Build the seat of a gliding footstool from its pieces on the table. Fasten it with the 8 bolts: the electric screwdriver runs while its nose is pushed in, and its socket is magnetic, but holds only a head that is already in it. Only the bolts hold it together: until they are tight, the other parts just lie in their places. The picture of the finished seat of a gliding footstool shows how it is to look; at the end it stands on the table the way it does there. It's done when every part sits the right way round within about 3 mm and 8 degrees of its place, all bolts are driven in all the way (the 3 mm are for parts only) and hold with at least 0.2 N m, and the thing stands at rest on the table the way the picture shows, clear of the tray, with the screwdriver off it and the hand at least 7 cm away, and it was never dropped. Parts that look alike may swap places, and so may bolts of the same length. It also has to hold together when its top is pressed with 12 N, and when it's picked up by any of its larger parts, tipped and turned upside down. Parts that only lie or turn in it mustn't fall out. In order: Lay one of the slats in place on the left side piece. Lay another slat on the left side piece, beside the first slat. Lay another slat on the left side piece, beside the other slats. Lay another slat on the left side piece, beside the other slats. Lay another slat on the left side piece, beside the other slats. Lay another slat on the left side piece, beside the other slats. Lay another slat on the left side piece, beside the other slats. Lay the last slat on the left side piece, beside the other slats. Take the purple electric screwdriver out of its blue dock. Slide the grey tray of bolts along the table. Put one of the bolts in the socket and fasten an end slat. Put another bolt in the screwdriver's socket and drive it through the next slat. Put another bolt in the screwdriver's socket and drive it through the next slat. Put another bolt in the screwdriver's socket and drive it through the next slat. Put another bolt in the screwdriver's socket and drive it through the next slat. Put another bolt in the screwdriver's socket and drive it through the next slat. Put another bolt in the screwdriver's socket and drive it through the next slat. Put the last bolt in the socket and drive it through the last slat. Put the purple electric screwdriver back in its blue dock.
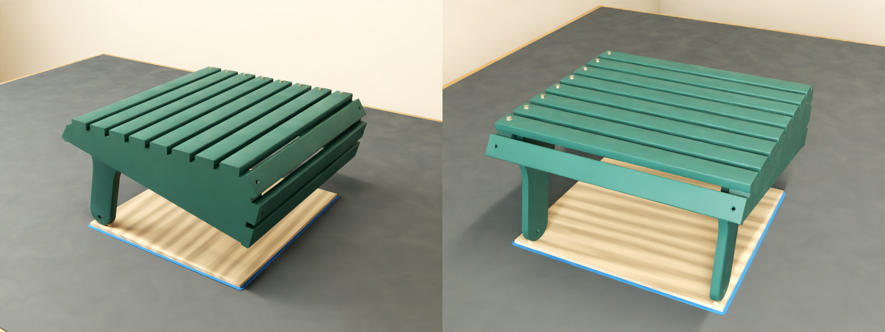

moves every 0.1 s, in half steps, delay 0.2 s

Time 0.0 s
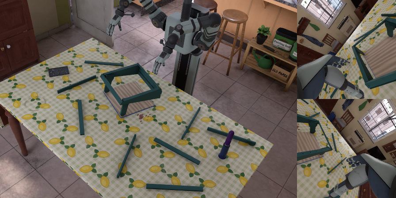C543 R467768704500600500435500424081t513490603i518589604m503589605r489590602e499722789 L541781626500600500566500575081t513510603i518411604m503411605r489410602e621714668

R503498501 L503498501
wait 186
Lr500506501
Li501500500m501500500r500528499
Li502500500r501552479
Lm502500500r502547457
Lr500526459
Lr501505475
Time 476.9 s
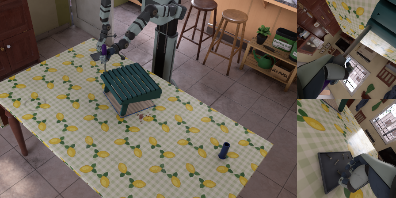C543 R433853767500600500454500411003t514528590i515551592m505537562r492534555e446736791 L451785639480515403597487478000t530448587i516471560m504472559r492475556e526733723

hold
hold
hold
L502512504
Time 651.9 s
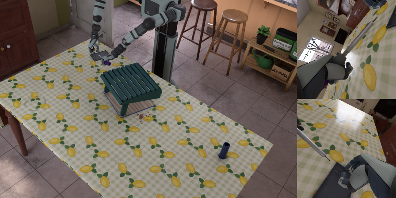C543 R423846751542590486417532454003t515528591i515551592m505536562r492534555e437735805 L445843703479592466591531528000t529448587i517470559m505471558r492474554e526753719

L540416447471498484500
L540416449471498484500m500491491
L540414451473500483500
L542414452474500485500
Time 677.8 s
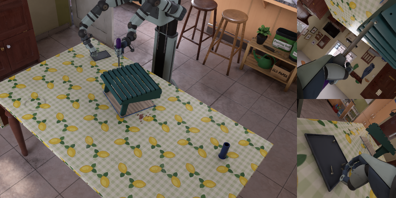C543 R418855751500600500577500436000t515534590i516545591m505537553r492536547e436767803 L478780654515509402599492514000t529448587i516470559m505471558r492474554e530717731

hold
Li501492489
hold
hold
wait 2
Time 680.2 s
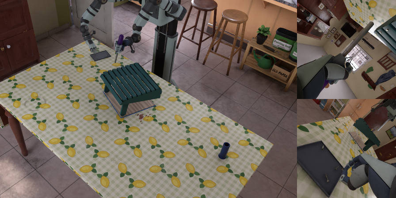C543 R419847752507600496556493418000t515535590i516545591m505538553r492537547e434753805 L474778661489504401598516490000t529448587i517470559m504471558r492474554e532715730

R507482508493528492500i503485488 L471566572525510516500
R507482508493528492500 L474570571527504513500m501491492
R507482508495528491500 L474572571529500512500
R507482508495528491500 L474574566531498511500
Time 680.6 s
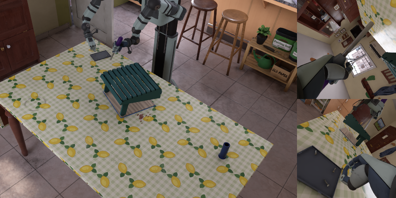C543 R420844753512599490538486408000t515535590i516545591m505538553r492537547e433748809 L467790676478516404594531484000t529448587i517470559m504471558r492474554e531722725

R505486509495526491500 L473576564533496510500
R504488507493526492500e492492527 L473572564533494510500i500492489
R501490506493528492500 L474570566534492509500
R504492507493528490500 L478566564534490509500
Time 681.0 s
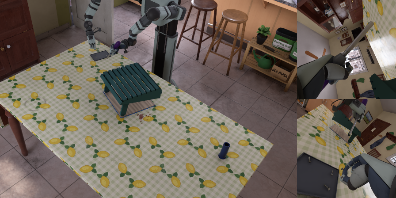C543 R421841754516597484518481403000t515535590i516545591m505538553r492537547e432743813 L461807690477535409591541493000t529448587i517470559m505471558r492474554e531738716

R504494507494526489500 L480566561534488509500
R501496506494526489500 L481562553535488511500
R500500504493526490500 L481556549534488509500
R500504504493528490500 L483550545534486509500i501492489e499568514
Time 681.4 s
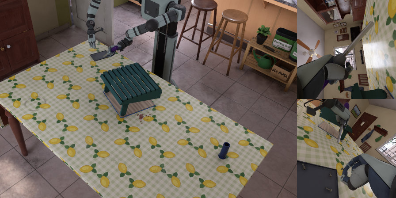C543 R421839755518595476497476403000t515535590i516545591m505538553r492537547e430742819 L456822704481554418588547511000t529448587i516470559m505471558r492474554e530757714

R500506504492528489500 L486548542534484509500
R497510504492526489500 L489542535532484508500m499491491
R496514502492526489500 L488534533531484506500
R496518502493526488500 L491530530528484505500
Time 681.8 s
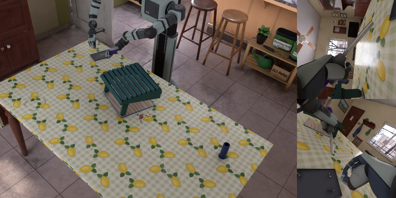C543 R420840756520592467476472407000t515535590i516545591m505538553r492537547e429744823 L452835713485572432582547532000t529448587i516470559m505471558r492474554e529772717

R496520502492524486500 L492528527524486507500
R496524500491524487500 L493526524519490506500i502492489
R496526497491524487500 L492522523515492503500
R498524496492522486500t502514492 L494518522511494503500
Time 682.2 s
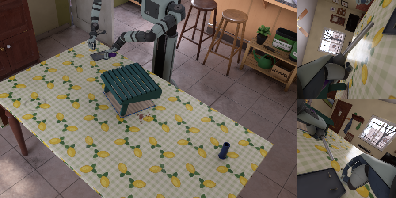C543 R419844756522588458457470415000t515535590i516545591m505538553r492537547e427750826 L449843720489584446576542550000t529448587i516470559m504471558r492474554e529781721

R498520496492520486500 L494512519m501491491r500491488
R502516495493516488500 L499506512503498501500
R506510494494514489500
R515500490i503485487 L504496500500500500500
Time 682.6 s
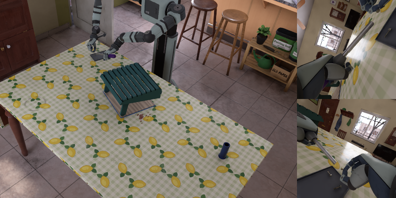C543 R418849755523583450440471425000t515535590i516545591m505538553r492537547e427758827 L447847724489587452572540556000t529448587i517470559m504471558r492474554e527785725

R520494487
R515492490500500500500
L502496499i501492489
R503498501
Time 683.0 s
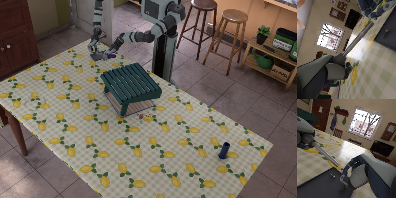C543 R420850753524581446435472430000t515535590i516545591m505538553r492537547e427760826 L447848725489587453572539557000t529448587i517470559m505471558r493474554e527785726

Lm499491492
Lr499491488
hold
hold
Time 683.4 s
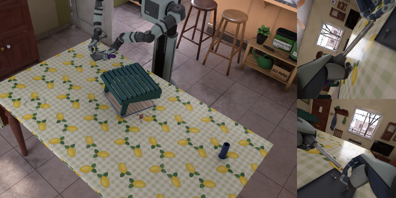C543 R420850752524581446434473430000t515535590i516545591m505538553r492537547e427760826 L447848725489587453572539557000t529448587i517470559m504471558r493474554e527785726

hold
Li500492488
hold
hold
hold
Lm501491491
hold
Li501492489
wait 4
Li502492489
hold
Lr499491488
Lm499491492
hold
hold
L504496503502498499500
R503498501502504499500i504484486 L505498504508496493500
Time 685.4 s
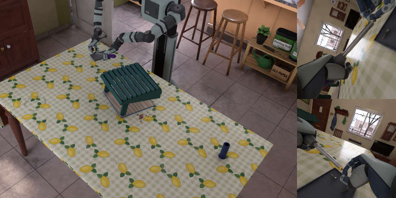C543 R420850752524581446434473430000t515535590i516545591m505538553r492537547e427760826 L447848725489587453572539557000t529448587i517470559m504471558r492474554e527785726

R501498502502506499500 L507498505515494490500i501492488
L509500504517492486500
L509498504519492485500
R503498501500500500500 L508498507519492485500
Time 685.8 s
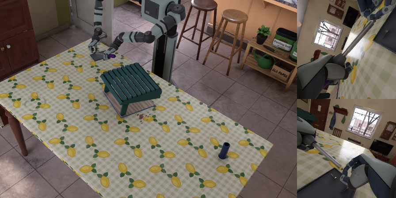C543 R420850752523581446433474431000t515535590i516545591m505538553r492537547e427759826 L447848726494590457572533560000t529448587i517470559m504471558r492474554e528787727

L508498507518492488500m501491491
hold
L504496503504498498500
hold
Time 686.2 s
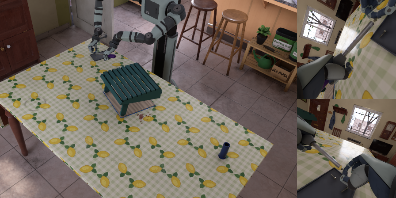C543 R420850752523581446432474431000t515535590i516545591m505538553r492537547e427759826 L449848727506595470571517568000t529448587i517470559m504471558r492474554e528792730

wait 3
Li500492489
hold
Rt502513493 Lm499491492
hold
hold
Li501492489
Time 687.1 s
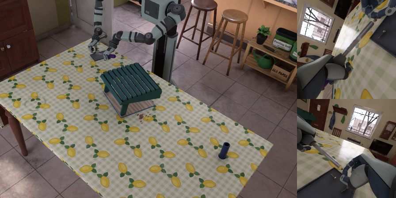C543 R420850752523581446432474431000t515535590i516545591m505538553r492537547e427759826 L449848727507595471571516569000t529448587i516470559m504471558r492474554e528792730

hold
hold
hold
Lm501491491
hold
Li502492489
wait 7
Lm499491492
hold
Li501492489
hold
hold
hold
hold
hold
Ri504484485 Lm501491491
hold
hold
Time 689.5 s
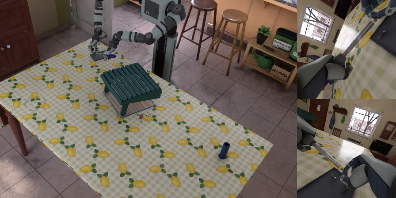C543 R420850752523581446432474431000t515535590i516545591m505538553r492537547e427759826 L449848727507595471571516569000t529448587i517470559m504471558r492474554e528792730

hold
Li500492488
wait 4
Li501492489m499491491
hold
hold
hold
Rt502513494
hold
hold
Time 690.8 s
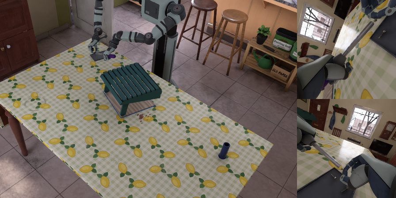C543 R420850752523581446432474431000t515535590i516545591m505538553r492537547e427759826 L449848727507595471571516569000t529448587i516470559m504471558r492474554e528792730

Li502492489m501491492
Lr500491489
hold
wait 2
Lr499491489
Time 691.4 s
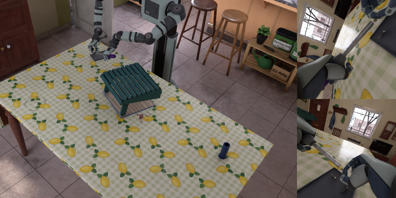C543 R420850752523581446432474431000t515535590i516545592m505538553r492537547e427759826 L449848727507595471571516569000t529448587i517470559m505471558r493474554e528792730

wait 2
R504496498 Lm499491491
R505494497496500502500 Li501492488
R507494496494500506500t502512494
R506496499
R506496499
R505496497
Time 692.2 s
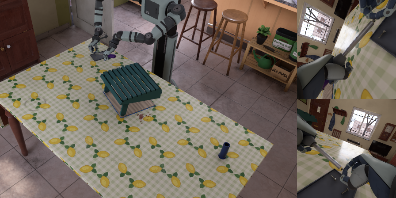C543 R420849752522580444433471432000t515535590i516545591m505538553r492537547e427760826 L449848727507595471571516569000t529448587i517470559m504471558r493474554e528792730

R505496497
R506496499
hold
R504498500 Li500492489m501491491
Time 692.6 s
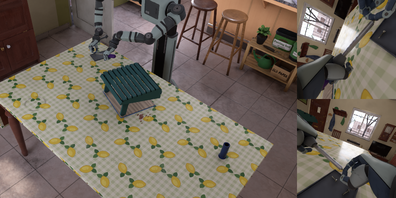C543 R421849751521580444433470432000t515535590i516545591m505538553r492537547e427760825 L449848727507595471571516569000t529448587i517470559m504471558r493474554e528792730

hold
R504498498 Lr499491488
hold
R506496499i504484484
R503498501
Li501492488
Lm500491492
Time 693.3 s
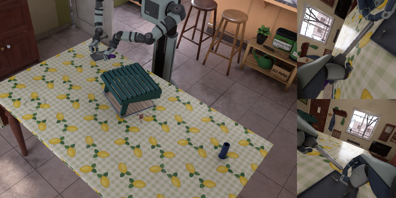C543 R421849751521580444433470432000t515535590i516545591m505538553r492537547e427760825 L449848727507595471571516569000t529448587i516470559m505471558r492474554e528792730

hold
hold
hold
hold
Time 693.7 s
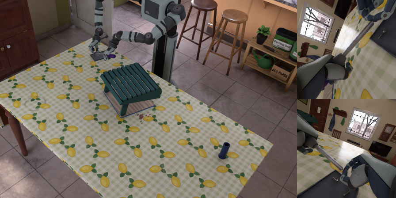C543 R421849751521580444433470432000t515535590i516545591m505538553r492537547e427760825 L449848727507595471571516569000t529448587i516470559m505471558r492474554e528792730

Lm499491491
Li502492489
R503498501502500499500
R503498501508496493500
R503498501514492488500
R503498501511494492500t501512494
hold
R504498500494504506500
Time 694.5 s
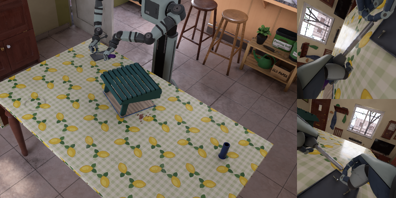C543 R421849751527582449434477429000t515535590i516545591m505538553r492537547e427757824 L449848727507595471571516569000t529448587i517470559m504471558r492474554e528792730

R504498500484508513500 Lm500491492
R505498502477510517500 Li501492488
R504498503475510518500
L503496501m501491491
